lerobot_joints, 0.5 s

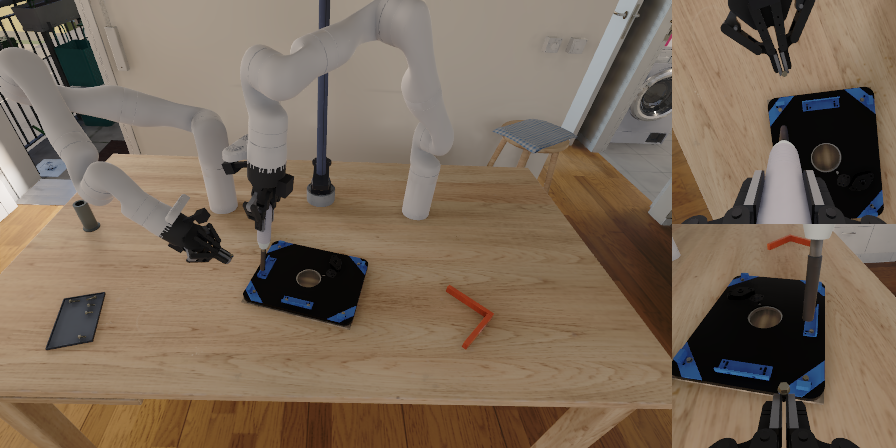R joints -65 65 -66 122 10 30 91, 410 -236 115, 7 78 -62, 100 -9 0, 3. L joints 44 37 -4 61 -3 77 66, 447 -110 273, -1 -12 -99, -93 37 -4, 30. Camera 1072 28 783, -77 2 -64, 0 100 4
{"right_j1.pos": -65.2, "right_j2.pos": 64.9, "right_j3.pos": -65.8, "right_j4.pos": 122.1, "right_j5.pos": 10.1, "right_j6.pos": 30.3, "right_j7.pos": 90.6, "right_grip.pos": 3, "left_j1.pos": 44.0, "left_j2.pos": 36.7, "left_j3.pos": -3.7, "left_j4.pos": 61.5, "left_j5.pos": -2.8, "left_j6.pos": 77.4, "left_j7.pos": 65.8, "left_grip.pos": 35}

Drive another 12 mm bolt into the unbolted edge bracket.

{"right_j1.pos": -65.2, "right_j2.pos": 64.9, "right_j3.pos": -65.8, "right_j4.pos": 122.2, "right_j5.pos": 10.1, "right_j6.pos": 30.3, "right_j7.pos": 90.6, "right_grip.pos": 0, "left_j1.pos": 44.5, "left_j2.pos": 34.7, "left_j3.pos": -7.5, "left_j4.pos": 61.4, "left_j5.pos": -6.4, "left_j6.pos": 73.5, "left_j7.pos": 67.3, "left_grip.pos": 0}
